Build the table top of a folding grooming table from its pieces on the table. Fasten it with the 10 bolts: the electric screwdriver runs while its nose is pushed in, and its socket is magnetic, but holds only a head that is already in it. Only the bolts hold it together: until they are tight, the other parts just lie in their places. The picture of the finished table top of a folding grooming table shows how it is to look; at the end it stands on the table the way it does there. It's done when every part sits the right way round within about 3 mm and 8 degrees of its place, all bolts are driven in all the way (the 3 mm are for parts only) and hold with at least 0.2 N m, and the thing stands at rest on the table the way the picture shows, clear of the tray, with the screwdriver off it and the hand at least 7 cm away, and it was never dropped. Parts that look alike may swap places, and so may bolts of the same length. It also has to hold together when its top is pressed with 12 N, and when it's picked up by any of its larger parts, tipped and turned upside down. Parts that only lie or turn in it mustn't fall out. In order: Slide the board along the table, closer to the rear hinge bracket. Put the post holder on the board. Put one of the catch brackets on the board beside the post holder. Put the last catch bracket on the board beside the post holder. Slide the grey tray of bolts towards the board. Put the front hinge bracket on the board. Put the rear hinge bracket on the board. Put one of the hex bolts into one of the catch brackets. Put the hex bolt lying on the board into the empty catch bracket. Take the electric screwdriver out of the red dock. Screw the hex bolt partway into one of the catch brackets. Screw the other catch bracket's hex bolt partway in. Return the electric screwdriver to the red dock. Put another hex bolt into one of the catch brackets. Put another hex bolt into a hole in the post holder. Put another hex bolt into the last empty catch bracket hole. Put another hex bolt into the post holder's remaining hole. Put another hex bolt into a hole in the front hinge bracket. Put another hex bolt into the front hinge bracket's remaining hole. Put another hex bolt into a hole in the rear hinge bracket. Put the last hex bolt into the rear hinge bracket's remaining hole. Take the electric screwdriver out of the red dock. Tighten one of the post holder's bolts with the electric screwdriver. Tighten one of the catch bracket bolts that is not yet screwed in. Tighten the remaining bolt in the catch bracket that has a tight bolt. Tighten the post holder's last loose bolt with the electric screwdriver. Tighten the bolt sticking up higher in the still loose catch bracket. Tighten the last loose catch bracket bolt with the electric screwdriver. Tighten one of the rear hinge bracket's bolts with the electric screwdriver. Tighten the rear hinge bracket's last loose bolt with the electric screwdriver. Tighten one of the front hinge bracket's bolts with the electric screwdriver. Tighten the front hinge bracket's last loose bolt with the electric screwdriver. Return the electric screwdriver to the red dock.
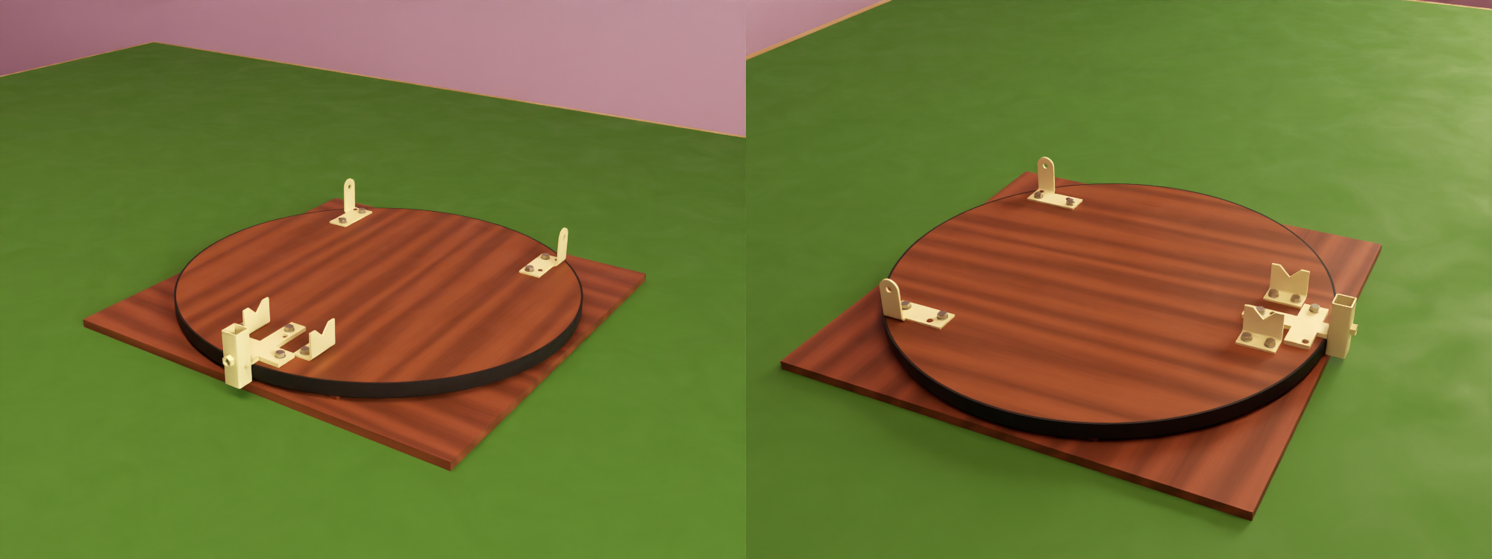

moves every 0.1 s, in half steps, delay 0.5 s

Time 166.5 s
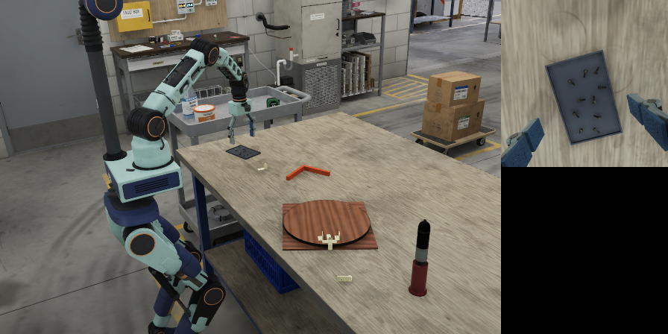C524 R478698773500600500426500433112e451582702

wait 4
R500504500
R500512502
R498524502
R496542500
R496552498
R498552498
R498542500500500500500
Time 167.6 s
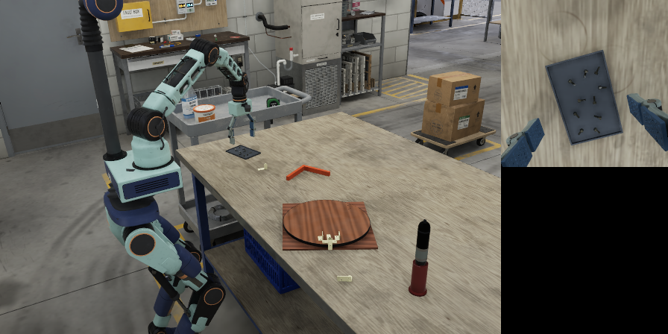C524 R478698773500600500425500433112e451582702

R500526500
R500514500
hold
hold
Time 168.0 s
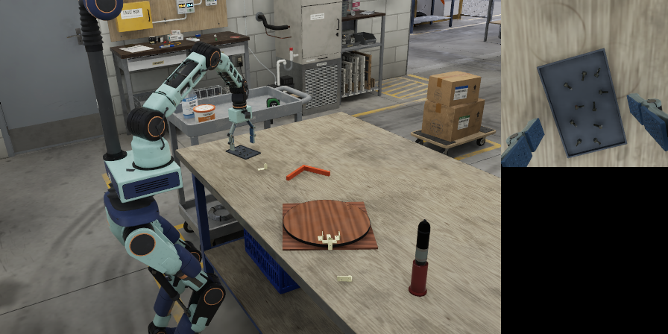C524 R478708773500600500426500433112e452586704

R500500500
R500500500500500500466
hold
hold
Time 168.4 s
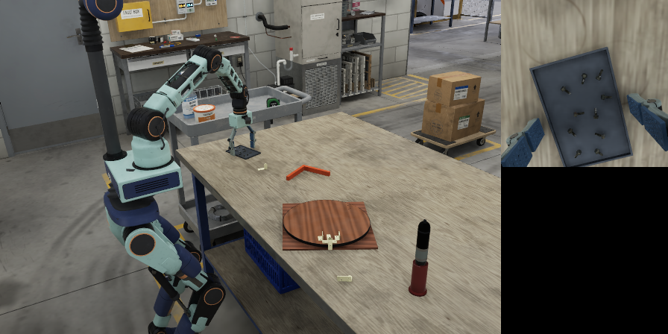C524 R478713773500600500425500433112e453590706

hold
hold
hold
hold
hold
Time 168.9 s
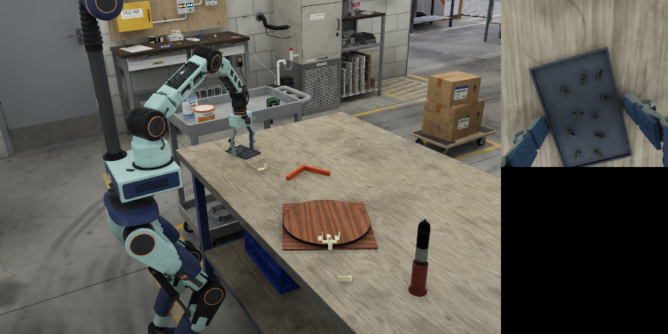C524 R478713773500600500426500433096e453590706

hold
hold
hold
hold
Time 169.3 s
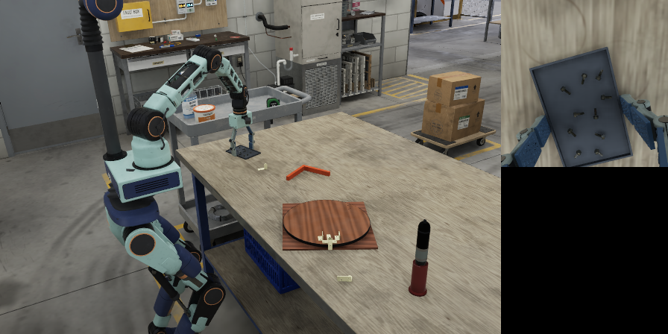C524 R478713773500600500426500433095e453590706

hold
hold
hold
hold
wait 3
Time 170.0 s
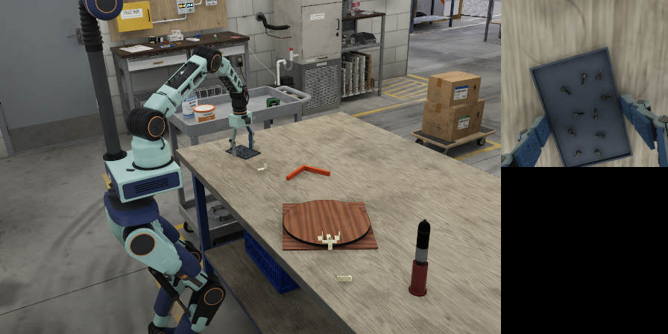C524 R477713773500600500426500433095e453589706

hold
hold
hold
hold
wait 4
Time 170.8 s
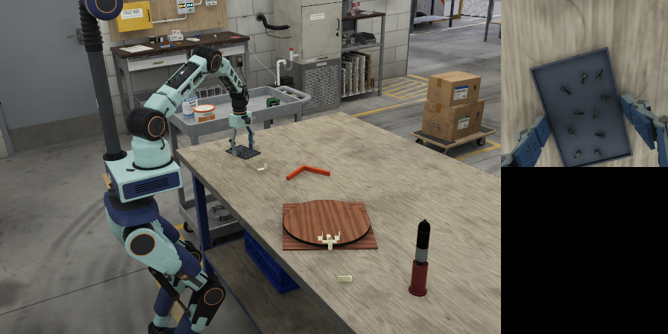C524 R477713773500600500426500433095e453589706

hold
hold
hold
hold
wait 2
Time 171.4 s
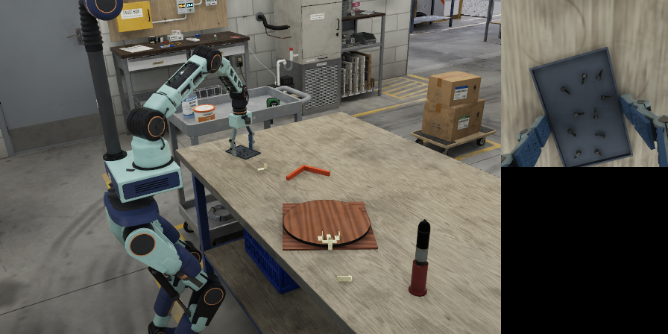C524 R477713773500600500426500433095e453589706

hold
hold
hold
hold
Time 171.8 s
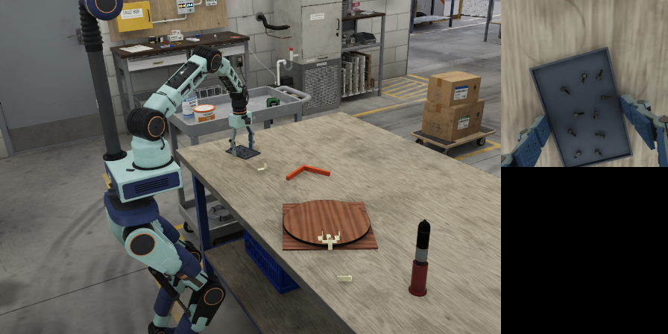C524 R477713773500600500426500433095e453589706

hold
hold
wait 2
R500502498
R498502494
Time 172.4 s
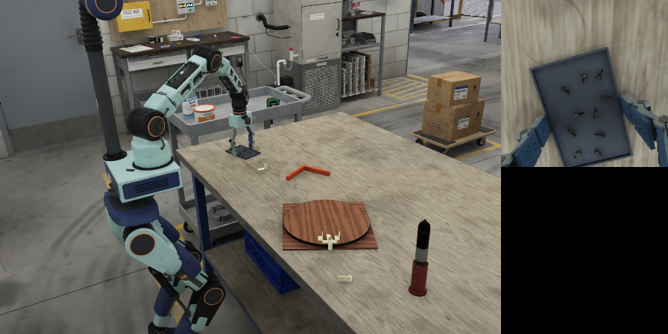C524 R477713773500600500426500433095e453589706

R497502486
R495502480500502502500
R492502471500504502500e507486484
R490502463496504500500
R491502459496502500500
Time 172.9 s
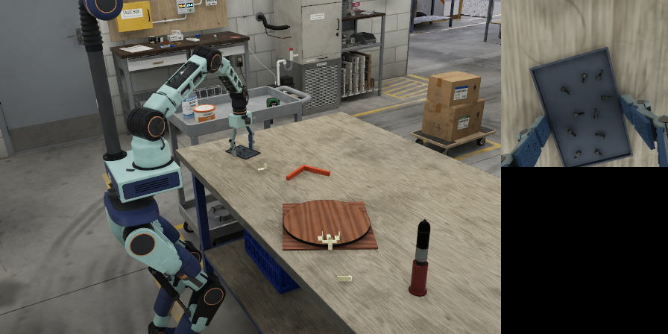C524 R477713773500600500426500433095e453589706

R489502453496504500500
R487502447496506502500
R486502441496506502500
R484502439494504500500
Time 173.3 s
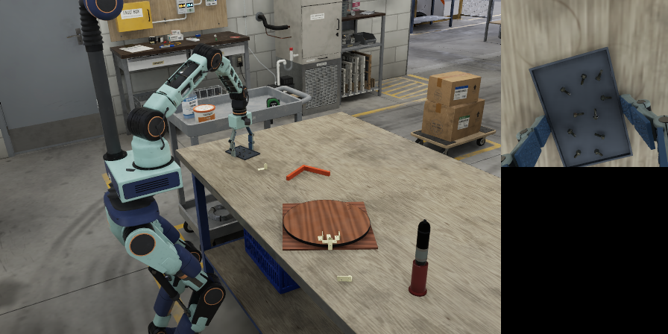C524 R477713770499600501424500435095e453587704

R486500439496506502500
R486500433498508500500
R489500427496508502500
R491500425498510502500
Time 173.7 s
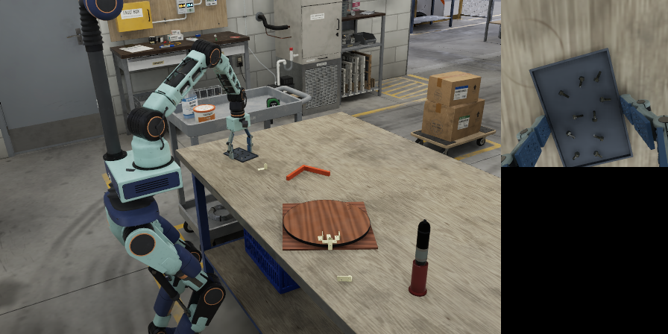C524 R475713764500600502422501437095e453582701

R491498421498510500500e502468464
R493498419498510500500
R495498422500510500500
R499500420498510502500
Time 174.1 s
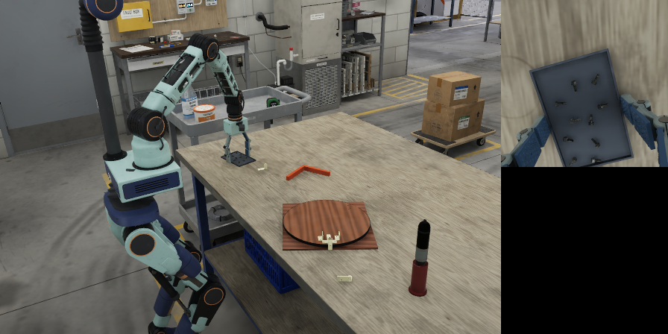C524 R472713752500600501420500440095e451576696

R503500424498508500500
R507500424496508500500
R509500422498510500500
R515498421498512500500
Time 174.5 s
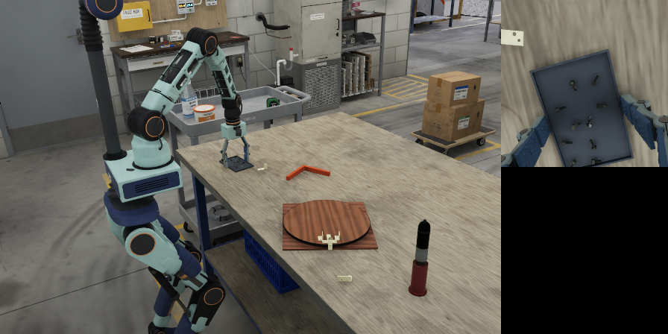C524 R471713738500600501416500446095e451570690

R517498421500512502500
R521498425500510500500
R524498435498508500500
R524498439498508500500
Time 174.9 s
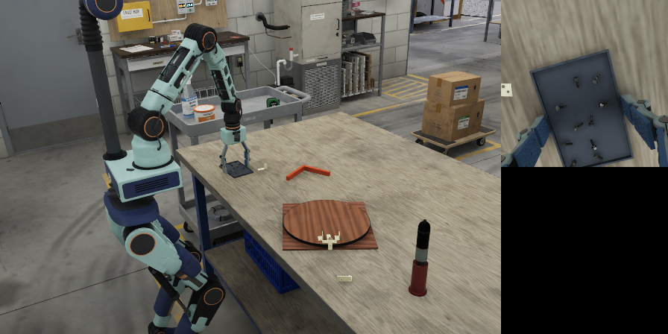C524 R471713723500600500412500452096e451566684

R524498441500508502500
R525498452498510500500
R523498457500508500500
R522498463498508500500e510500473
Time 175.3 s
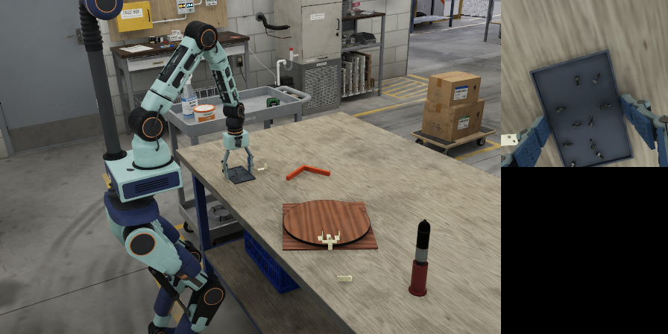C524 R474713708500600500409500459096e453563677

R520498469498506500500
R520498475498506500500
R518498477
R515498479500504500500
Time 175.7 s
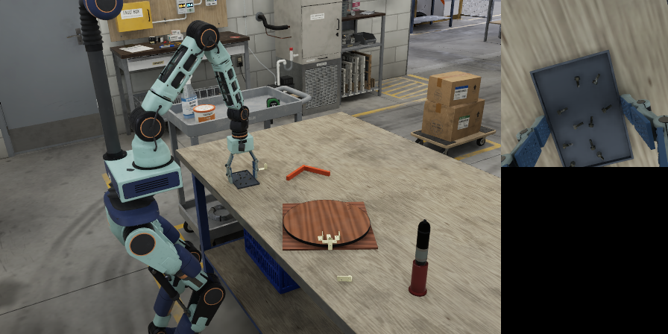C524 R479713697499600500407500464095e455562670

R511498483500504500500
R509498489
R507498492
hold
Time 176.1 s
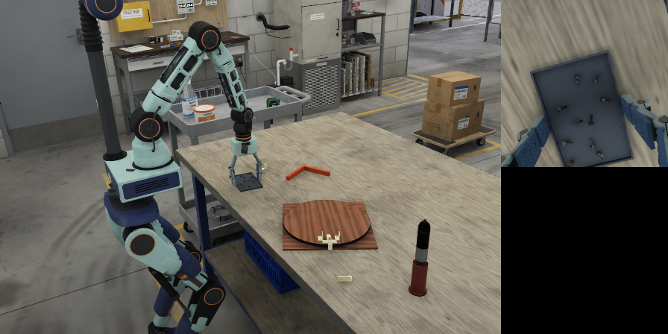C524 R483713691500600500405500468095e457562666

R504498496500502500516
R502498498
hold
hold
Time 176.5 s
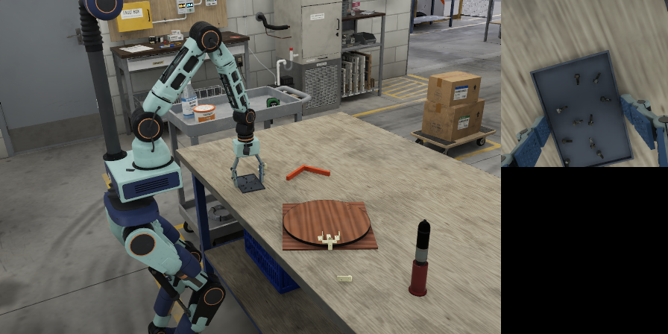C524 R485713688500600500405500470095e458562663

R498486500
R500460500
R500438500
R498430500
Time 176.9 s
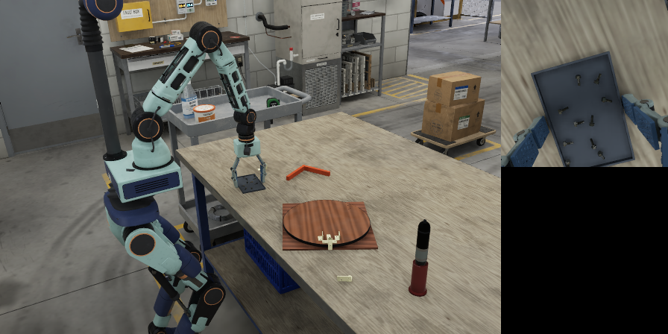C524 R486713687500600500404500471108e458562663

R498444500
R500472500
R500494502
hold
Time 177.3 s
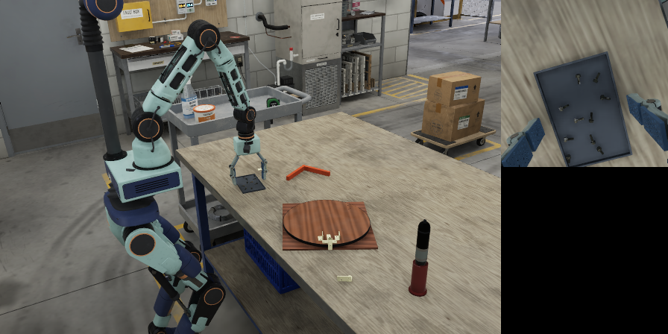C524 R486709687500600500404500471112e455560661

R500500500
hold
hold
hold
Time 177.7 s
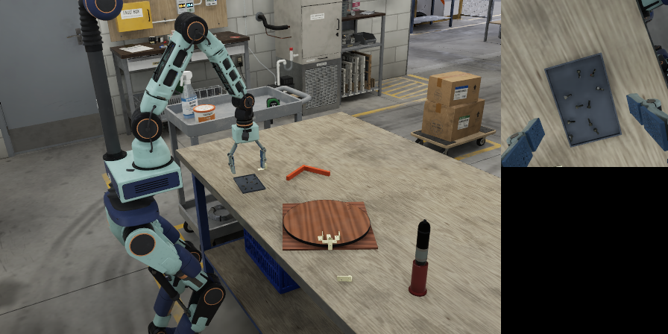C524 R485698687500600500404500471111e447553657

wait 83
R500498500
R502490502500496500500
R507482511500486500460
R518482531500464500460
R527488550500442502460
R532496558500430502460e538524500
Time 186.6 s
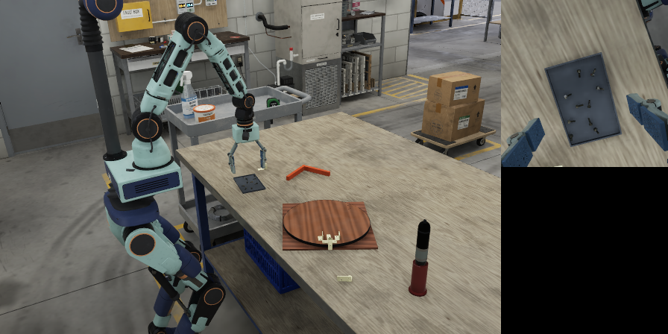C524 R485698687500600500404500471112e448553657

R534500560500424500460
R536504560500422498463
R534508562500424500500
R534508562502424500500
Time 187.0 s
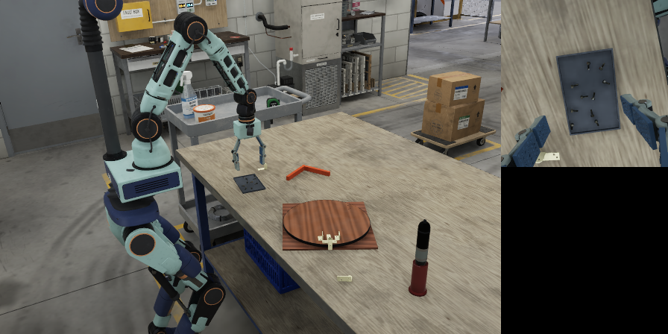C524 R488694692500600500412500453090e447553657

R534506560502426500500e544540507
R532506558502428498500
R529506550500436498500
R522504537500452500500
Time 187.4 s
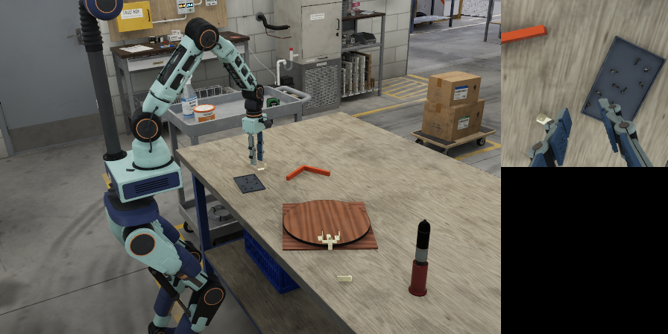C524 R495695705500600499451499413032e456559658

R513502523502472500500
R505502510502488498500
hold
R500500500500500500500
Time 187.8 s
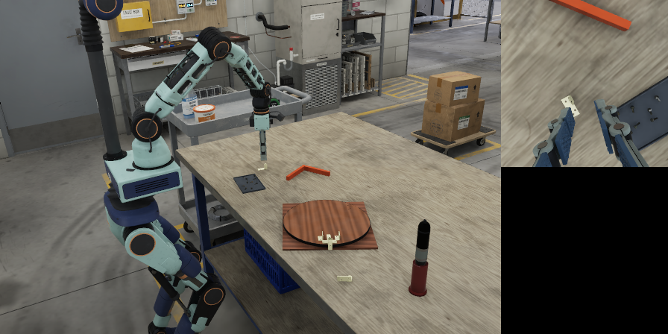C524 R502696717500600499504499400032e465568661

hold
hold
hold
hold
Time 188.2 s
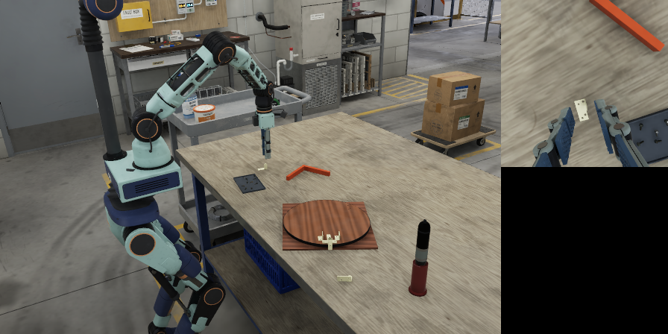C524 R505697721500600499522499403032e469572662

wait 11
R500508500500500500484
R498526500
R498540500
R498546500e518524507
R498540498
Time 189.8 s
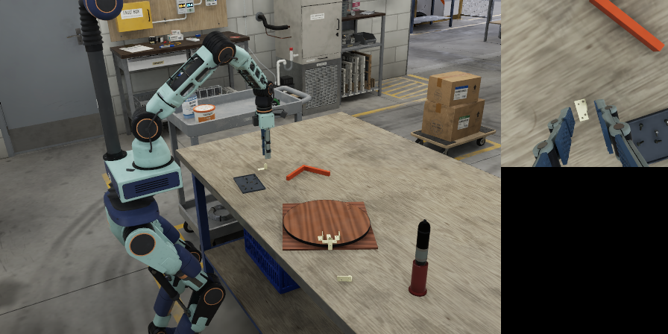C524 R505697721500600499522499403032e469572662

R500530498
R500520500
hold
hold
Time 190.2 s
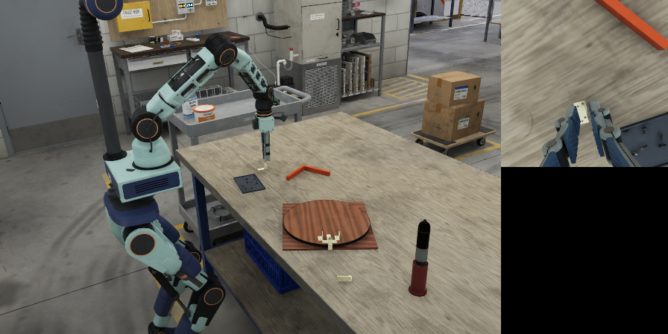C524 R504701721500600499522499403016e470575664

R498500500500500500484
hold
R500500500
hold
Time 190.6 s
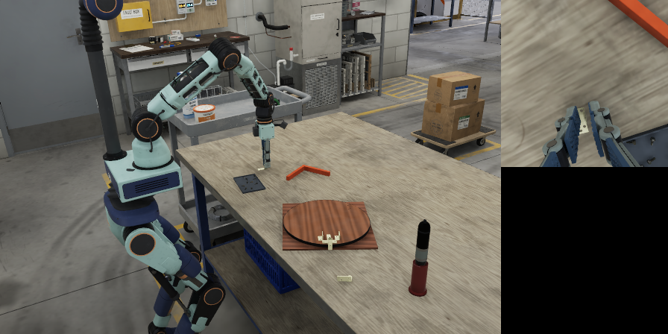C524 R504708721500600499522499403016e473578665

hold
hold
hold
hold
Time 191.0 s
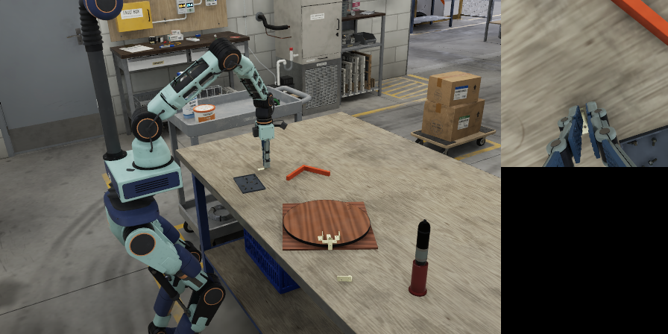C524 R504709721500600499522499403001e473578665

hold
hold
hold
hold
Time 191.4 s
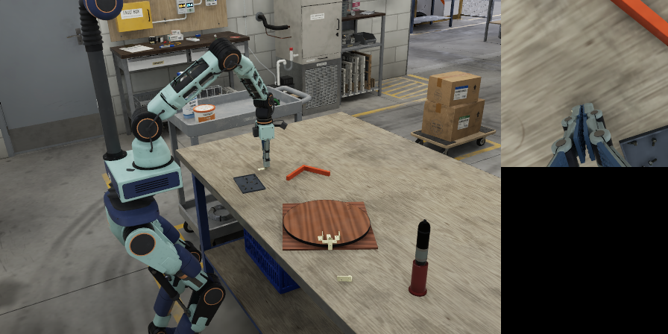C524 R504709721500600499522499403000e473578665

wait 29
R500498500
R500482500
R498460500
R498446500
R500448500
R502466500
R502486500
hold
hold
